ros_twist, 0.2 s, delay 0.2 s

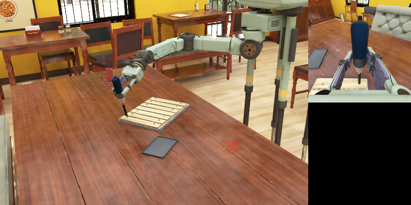R 998 32 165, 74 51 -44, 57 -82 0, 37. Base. Camera 1398 1373 690, -36 -85 -39, -91 41 -5

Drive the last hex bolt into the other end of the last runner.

twist: {linear: {x: 0.007, y: -0.003, z: 0.004}, angular: {x: 0.01, y: 0.01, z: 0.00}}
gripper: {position: 0.020}
cmd_vel: {linear: {x: 0.000, y: 0.000}, angular: {z: 0.00}}
